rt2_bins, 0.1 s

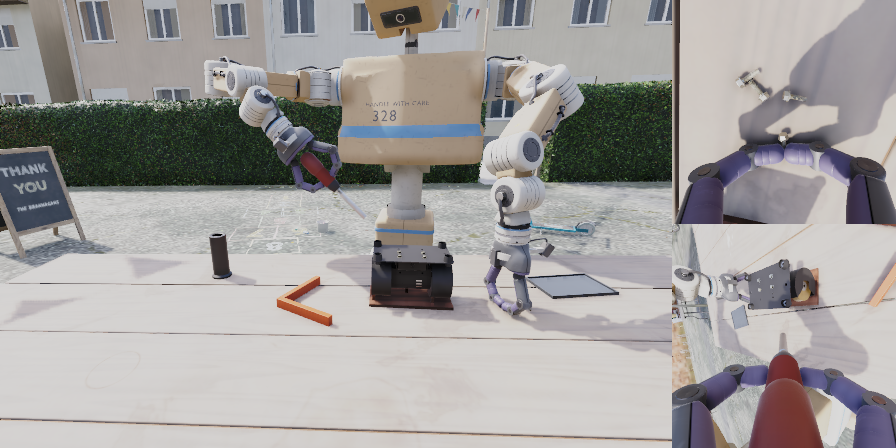R 391 -151 228, -2 70 -71, 0 -71 -70, 23, tips 0 -20 130, 0 19 130. L 478 221 -4, 0 0 -100, 90 44 0, 0, tips 0 8 127, 0 -7 128. Base. Camera 1163 62 366, -93 -24 -28, -25 97 -2

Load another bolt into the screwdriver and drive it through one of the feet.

0 128 128 128 128 128 128 238 128 128 128 128 128 128 128 128 131 128 128 128 255 128 128 128 128 128 128 128 128 128
